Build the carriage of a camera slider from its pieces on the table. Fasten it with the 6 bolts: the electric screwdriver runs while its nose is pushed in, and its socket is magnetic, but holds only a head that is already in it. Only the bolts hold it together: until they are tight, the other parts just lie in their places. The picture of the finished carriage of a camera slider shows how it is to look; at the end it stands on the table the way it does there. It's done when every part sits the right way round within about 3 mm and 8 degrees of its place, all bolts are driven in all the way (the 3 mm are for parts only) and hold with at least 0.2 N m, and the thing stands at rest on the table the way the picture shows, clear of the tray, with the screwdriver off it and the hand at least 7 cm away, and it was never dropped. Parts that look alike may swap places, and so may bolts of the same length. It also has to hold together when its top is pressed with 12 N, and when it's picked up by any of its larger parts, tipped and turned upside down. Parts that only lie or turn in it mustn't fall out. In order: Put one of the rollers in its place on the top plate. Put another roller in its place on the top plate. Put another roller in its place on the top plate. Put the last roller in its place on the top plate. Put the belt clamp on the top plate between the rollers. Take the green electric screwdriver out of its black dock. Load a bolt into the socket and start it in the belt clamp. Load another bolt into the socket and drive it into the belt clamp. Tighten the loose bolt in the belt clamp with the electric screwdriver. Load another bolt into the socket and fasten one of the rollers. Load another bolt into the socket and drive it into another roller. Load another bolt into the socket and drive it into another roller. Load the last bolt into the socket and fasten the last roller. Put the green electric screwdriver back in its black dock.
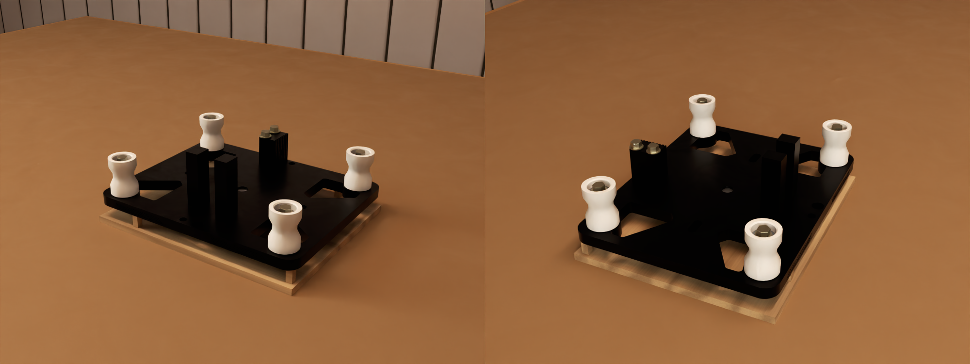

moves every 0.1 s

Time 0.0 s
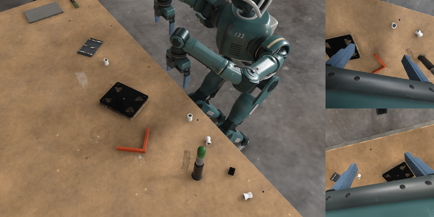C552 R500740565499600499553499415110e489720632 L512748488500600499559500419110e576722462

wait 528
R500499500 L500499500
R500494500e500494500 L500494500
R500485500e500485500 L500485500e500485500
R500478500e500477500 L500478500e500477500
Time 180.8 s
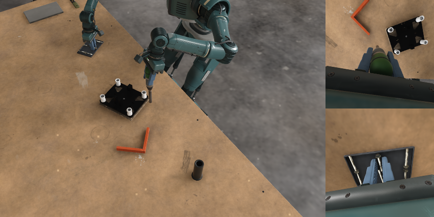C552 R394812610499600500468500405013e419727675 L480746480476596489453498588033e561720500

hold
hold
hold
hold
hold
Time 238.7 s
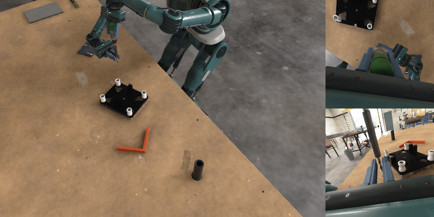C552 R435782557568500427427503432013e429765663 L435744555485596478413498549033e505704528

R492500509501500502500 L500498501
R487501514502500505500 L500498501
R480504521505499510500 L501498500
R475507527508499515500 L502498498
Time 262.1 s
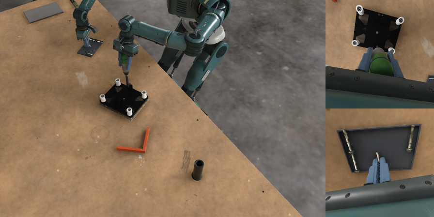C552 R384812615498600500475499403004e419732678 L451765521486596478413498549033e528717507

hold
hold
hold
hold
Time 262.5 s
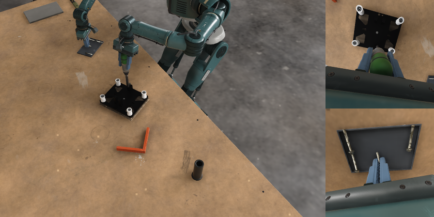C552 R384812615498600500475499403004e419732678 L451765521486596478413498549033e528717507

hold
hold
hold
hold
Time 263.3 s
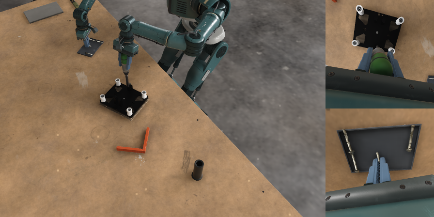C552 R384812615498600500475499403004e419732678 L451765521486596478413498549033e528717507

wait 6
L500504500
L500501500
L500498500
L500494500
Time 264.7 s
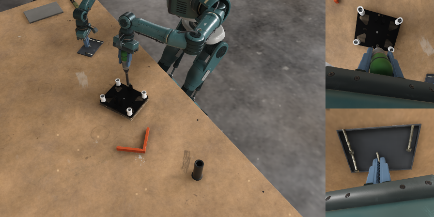C552 R384812615498600500475499403004e419732678 L451761521486596477413498549033e528715507

L504498508
L503500507
L502501504
L501501501
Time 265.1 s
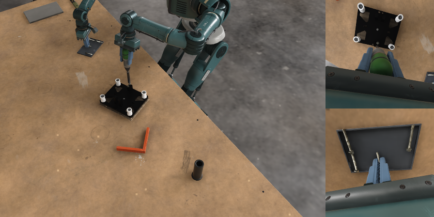C552 R384812615498600500475499403004e419732678 L452761524485596477413498549033e528715507

hold
hold
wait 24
L501500500
L501501501
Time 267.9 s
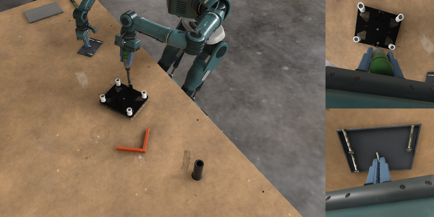C552 R384812615498600500475499403004e419732678 L453761524485596477413498549033e528715507

L501502501
L500502500
L500502500
L500501500
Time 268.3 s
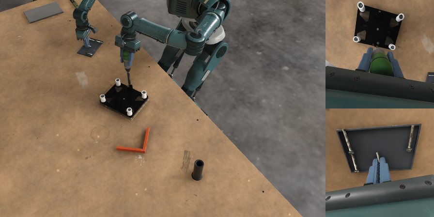C552 R384812615498600500475499403004e419732678 L453762524485596477413498549033e529716507

hold
hold
hold
hold
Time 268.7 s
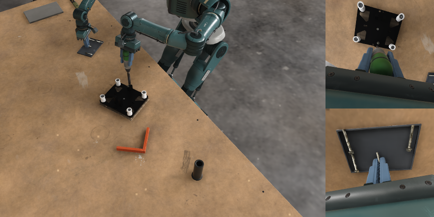C552 R384812615498600500475499403004e419732678 L453763524485596477413498549033e529716507

hold
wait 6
L500499500
L500500500
L500501500
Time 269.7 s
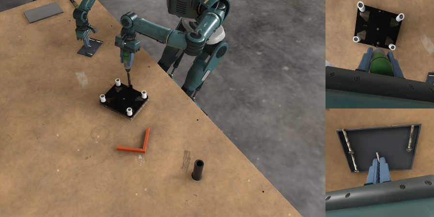C552 R384812615498600500475499403004e419732678 L453763524485596478413498549033e529716507

L500502500
L500502500
L500504500
L500505500
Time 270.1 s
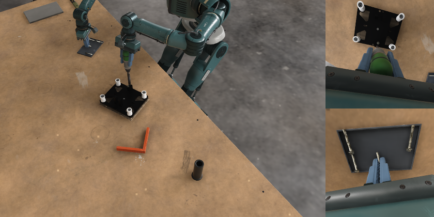C552 R384812615498600500475499403004e419732678 L453763524486596478413498549033e528716507

L500505500
hold
hold
L500505499
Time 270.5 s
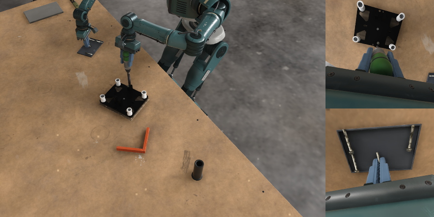C552 R384812615498600500475499403004e419732678 L453764524486596477413498549033e528716507

hold
hold
L500504500
hold
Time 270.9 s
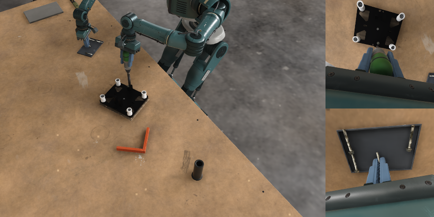C552 R384812615498600500475499403004e419732678 L453764524486596478413498549033e528717507

hold
L500504500
hold
hold
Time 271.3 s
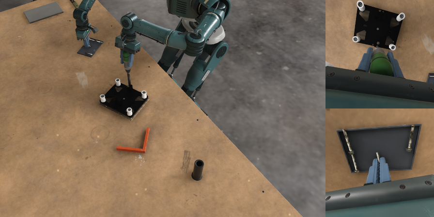C552 R384812615498600500475499403004e419732678 L453764524486596477413498549033e528717507

L501505500
hold
hold
L500504500
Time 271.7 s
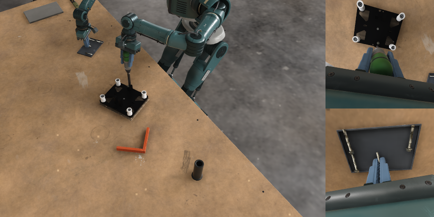C552 R384812615498600500475499403004e419732678 L453764524485596477413498549033e529717507

hold
hold
L500505499
hold
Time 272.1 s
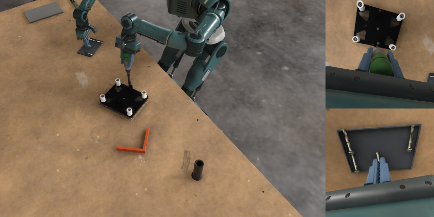C552 R384812615498600500475499403004e419732678 L453764524485596477413498549033e529717507

hold
L500504500
hold
L500505500
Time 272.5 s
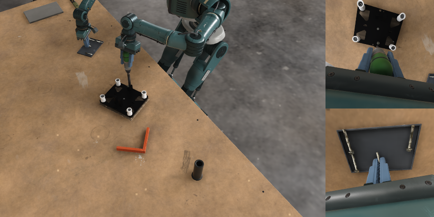C552 R384812615498600500475499403004e419732678 L453765524486596477412498548033e528717507

hold
hold
L500504500
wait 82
R500496500
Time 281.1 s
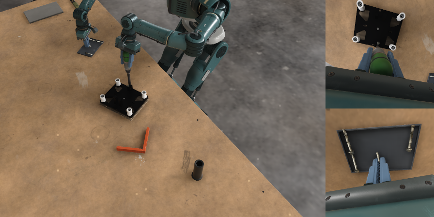C552 R384811615498600500475499403004e419732678 L453765524485596477413498549033e528717507

R500492499500501500500 L500503500
R501487498499503499500 L501502499
R504485496499506498500 L501501499
R506483493497511496500 L501500499
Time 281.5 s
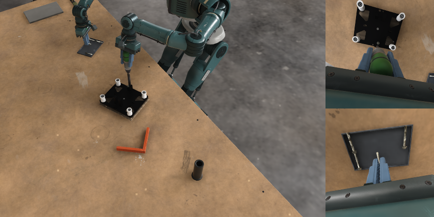C552 R385806614500600498469498405004e419730679 L453764524485596478413498549033e529717507

R509484489496517494500 L500499499
R513488485495525491500 L500497500
R516492482494530489500 L500493500
R517494481494533487500 L500489501
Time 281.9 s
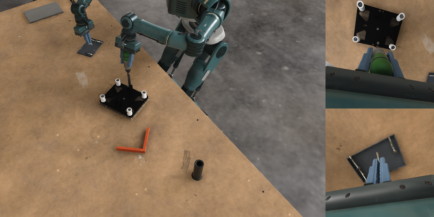C552 R390801607511599488435498424004e419730679 L453763524485596478413498549033e529716507

R518494482495533485500 L499486502
R518495481496533484500 L498488504
R518495481498533483500e500502499 L497488504
R519495481499532481500 L497487507
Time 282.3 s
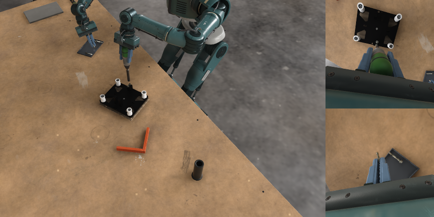C552 R397798599525593475408515464004e419732679 L452758525485596477413498549033e527714508

R518494480500532480500 L495486509
R518494480501531479500 L493486511
R518494480502530478500 L492486513
R519494481503529477500 L492486516
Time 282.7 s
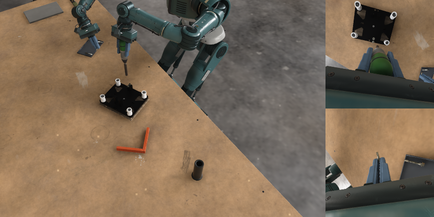C552 R404796591539584462411545507004e419734678 L449752530485596477413498549033e523711511

R518494481504528476500 L491486517
R518493481505527475500 L490486519
R517493481506526474500e500504495 L489486520
R517492481507524473500 L489487521
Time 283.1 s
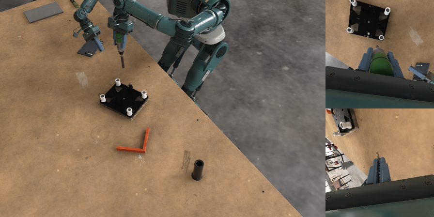C552 R412794584551570450443571542004e419737676 L444746539486596477413498549033e517708515

R517493481508523472500 L488487521
R517494482509522471500 L488488520
R517494482510521471500 L489488520
R517493481510519470500 L490490518e489489514
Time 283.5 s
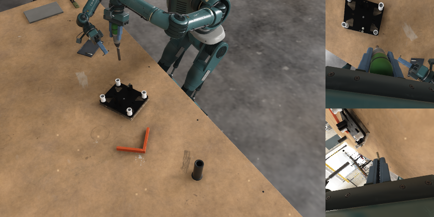C552 R419792576560554441493577563004e420740674 L439742547486596478413498549033e510705522

R517492480510517469500 L491491516e491486514
R516492481511516469500 L493493514e494487512
R516493482512514468500 L494496512
R517493482513512467500 L495497509
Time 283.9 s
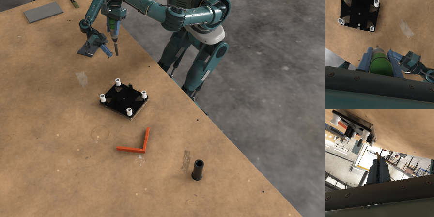C552 R427789568567534434541557571004e421744670 L436739553486596478413498549033e507700527

R517492481513511467500 L496498507
R516492482513510468500 L497500506
R515493483512507469500 L498501504
R513494486510505473500 L499502502
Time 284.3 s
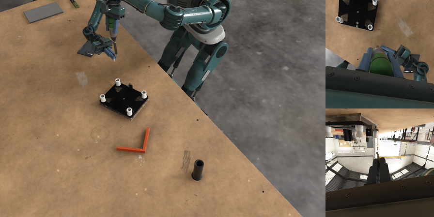C552 R434786561570514430568517571004e422749664 L435740555485596478413498549033e505700529

R511496489509504479500 L500502501
R507497494506503486500 L500502502
R504498497503501491500 L500501501
R502499499501500496500 L500501500
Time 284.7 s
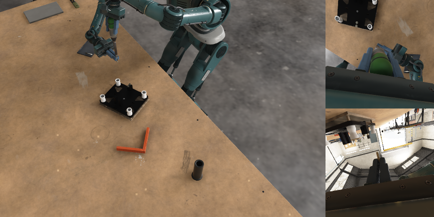C552 R437785559569506428572498569004e423751662 L435741555485596478413498549033e505701529

hold
L501500500
hold
hold
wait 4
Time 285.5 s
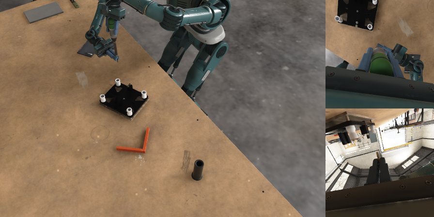C552 R437785559570506428572498570004e423751662 L435741555485596478413498549033e505701529

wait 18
L500501500
L500503501
L501503500
L501502500
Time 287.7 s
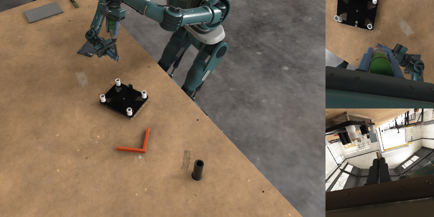C552 R437785559570506428572498570004e423751662 L435742555486596478413498549033e505701528

L500502500
L500502500
L500502500
R500499500 L500502500500501500500
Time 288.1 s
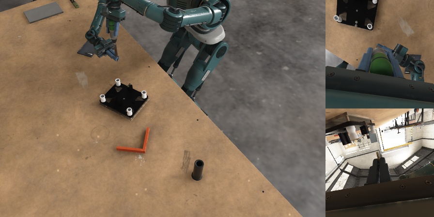C552 R437785559569507428572498569004e423751662 L435743555485596478413498549033e505702528

L499502501500512500500
L498501502500525500500
L499501502500532500500
L500502502501534500500e510504488
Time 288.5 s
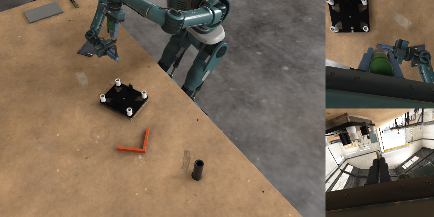C552 R437785559569507428572497569004e423751662 L434744556480596483431499573033e507703525

L501502501501534500500
L500501501501534500500
L499501502500534500500
L498502503500534499500
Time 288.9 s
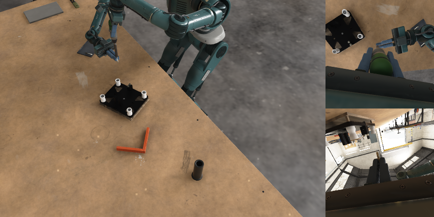C552 R437785559569507428572498570004e423751662 L434743557473596495475498597033e511706521

L499502503500534500500
R500500500 L500500503501534500500
L501499503501534500500
L501499503500534500500
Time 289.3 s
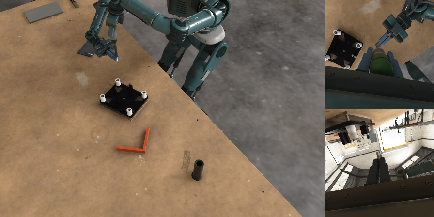C552 R437784558570506428572498570004e423751662 L433744558475596508524498597033e511709519

L501500503501533500500
L501500502501532500500
L501500502500521500500
L501499502500508500500
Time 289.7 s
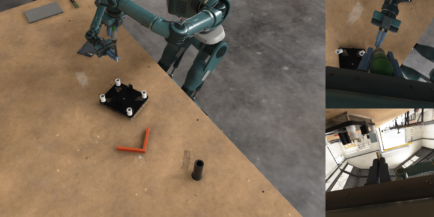C552 R437785558570507428572498570004e423751662 L434744559480596518562498578033e510712519

hold
L500499500
hold
hold
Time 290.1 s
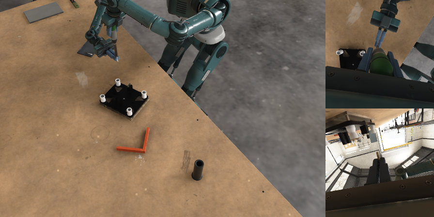C552 R437784559570506428572498570004e423751662 L434744559480596518563498578033e510712519

hold
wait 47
R500500500500500500515
R500500500500500500509
hold
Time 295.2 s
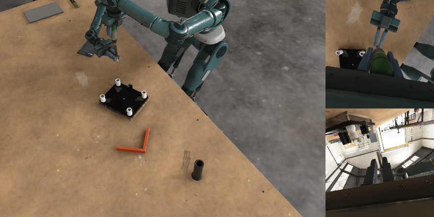C552 R437784558570506428572498570013e424751662 L434744560481596518563498578033e510712519

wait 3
R500500501 L501498500
R498500503
R495500506 L500497500
R490500512501500502500 L500498500
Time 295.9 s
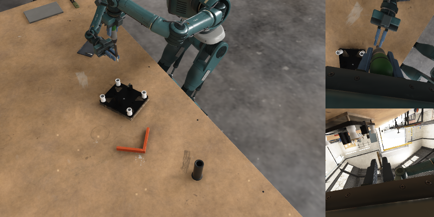C552 R436784560570506428572498570013e423751663 L434744559481596518563498578033e510712519

R485501518503500505500
R481503526506500509500e493480518 L501499500
R477506533508499514500 L501499499
R473509538511498520500 L502499497
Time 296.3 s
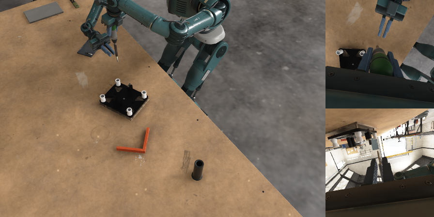C552 R428786570568521430572502570013e421744671 L434744559480596518563498578033e511712519

R471512542514496524500 L503499495
R471513545516495526500 L505499492
R472515547517495527500 L505499487
R472513548517494526500 L504500481
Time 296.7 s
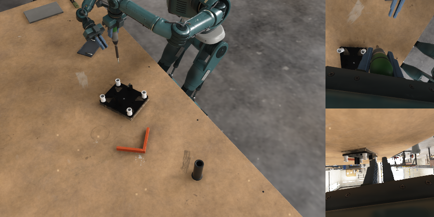C552 R415791590557559442565511575013e419730681 L436744556480596518563498578033e513712517

R471511548517493526500 L503500477
R469511549518492526500e503468511 L502501474
R468511549519492525500 L501502473
R467510548520491524500e503485508 L499504473
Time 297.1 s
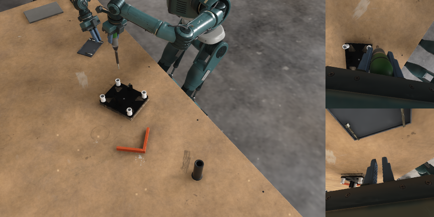C552 R402795611533588467552512585013e420717687 L437744545480596518563498578033e516714514

R468511545520491522500e502497509 L497506475
R472512540518492519500e501502507 L497507480
R478514533515494516500e501504505 L498507485
R486515523511496511500 L499507491
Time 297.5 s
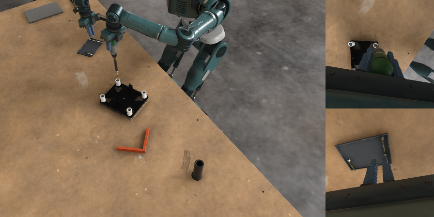C552 R390800628508599494539503592013e421717690 L435748536481596518563498578033e518715513

R491515514507497507500 L499507495
R496514507 L499506498
R499513503501499501500 L500506499
R500510500 L500504500
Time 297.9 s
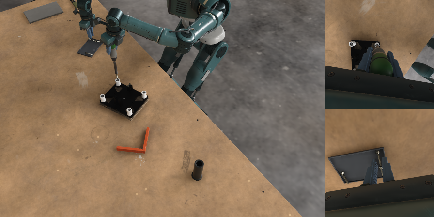C552 R388806632502600500536499593013e421719689 L435751535481596518563498578033e518717513

R501506499e499507501
hold
hold
L501501500
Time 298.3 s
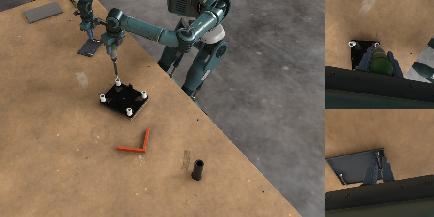C552 R388807631502600500536499593013e421721690 L435752535481596518563498578033e518716512

hold
hold
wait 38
L500500500
L500502500
